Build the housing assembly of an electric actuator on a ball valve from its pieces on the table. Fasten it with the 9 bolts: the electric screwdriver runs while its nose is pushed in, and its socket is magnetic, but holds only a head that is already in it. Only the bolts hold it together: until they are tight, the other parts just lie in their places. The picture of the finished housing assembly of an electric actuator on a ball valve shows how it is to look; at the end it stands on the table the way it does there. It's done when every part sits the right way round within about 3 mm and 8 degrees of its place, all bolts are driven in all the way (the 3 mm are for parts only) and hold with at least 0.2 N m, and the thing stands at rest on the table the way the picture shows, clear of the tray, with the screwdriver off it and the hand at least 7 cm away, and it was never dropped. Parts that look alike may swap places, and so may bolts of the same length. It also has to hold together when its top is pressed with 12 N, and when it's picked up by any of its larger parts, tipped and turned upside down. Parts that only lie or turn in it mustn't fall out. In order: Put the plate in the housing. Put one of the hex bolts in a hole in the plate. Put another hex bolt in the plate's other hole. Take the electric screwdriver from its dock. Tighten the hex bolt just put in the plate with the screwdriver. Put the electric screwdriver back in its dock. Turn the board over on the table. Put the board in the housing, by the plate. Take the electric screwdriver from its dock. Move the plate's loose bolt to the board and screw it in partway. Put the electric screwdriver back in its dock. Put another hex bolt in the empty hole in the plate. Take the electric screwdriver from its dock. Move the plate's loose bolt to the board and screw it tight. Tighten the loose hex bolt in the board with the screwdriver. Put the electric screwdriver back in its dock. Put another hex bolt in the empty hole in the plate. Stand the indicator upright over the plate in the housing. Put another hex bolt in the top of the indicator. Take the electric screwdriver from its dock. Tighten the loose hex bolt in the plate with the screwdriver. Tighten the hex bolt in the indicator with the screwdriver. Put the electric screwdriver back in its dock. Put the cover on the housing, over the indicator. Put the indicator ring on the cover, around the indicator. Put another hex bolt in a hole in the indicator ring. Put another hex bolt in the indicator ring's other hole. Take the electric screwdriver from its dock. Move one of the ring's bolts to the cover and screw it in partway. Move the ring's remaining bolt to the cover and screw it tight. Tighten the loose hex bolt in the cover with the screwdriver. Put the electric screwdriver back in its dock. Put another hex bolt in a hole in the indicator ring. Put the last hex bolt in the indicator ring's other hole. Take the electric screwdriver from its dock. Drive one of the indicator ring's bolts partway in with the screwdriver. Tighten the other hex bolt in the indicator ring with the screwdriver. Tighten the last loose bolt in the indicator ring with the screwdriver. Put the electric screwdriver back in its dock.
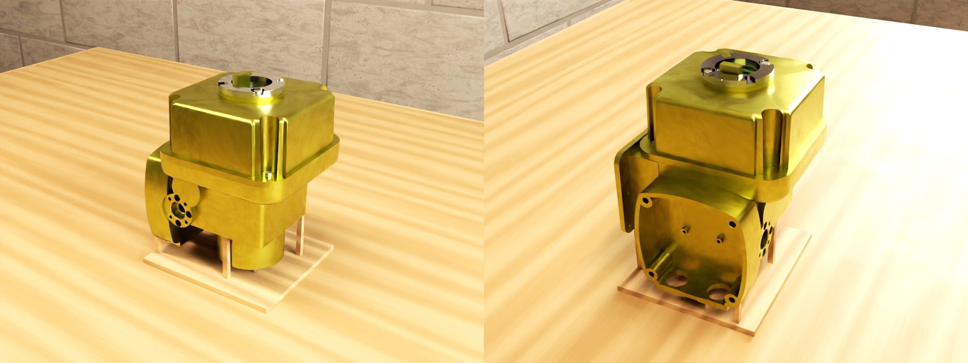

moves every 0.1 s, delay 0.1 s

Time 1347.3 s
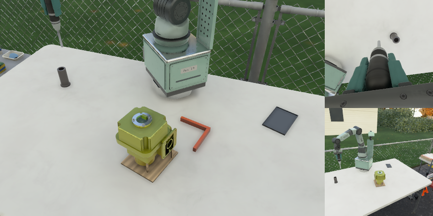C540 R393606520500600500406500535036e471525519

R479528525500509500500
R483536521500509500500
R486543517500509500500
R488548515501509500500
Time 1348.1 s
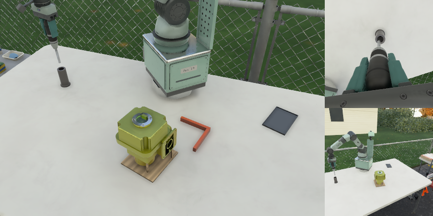C540 R379638537501600500418500557036e448540519

R500539500
R500535500
R501530501
R501524500
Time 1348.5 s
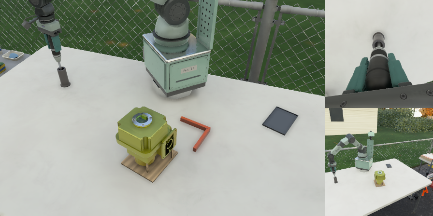C540 R378655537500600501419499558036e441547518

R501514500
R500507500
hold
hold
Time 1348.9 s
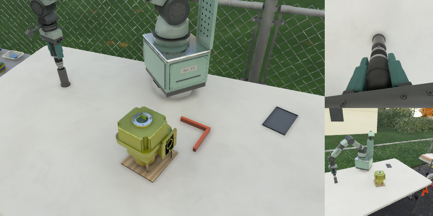C540 R379663537500600501418499558036e438551518

hold
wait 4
R500500500
R500502500
R500504500
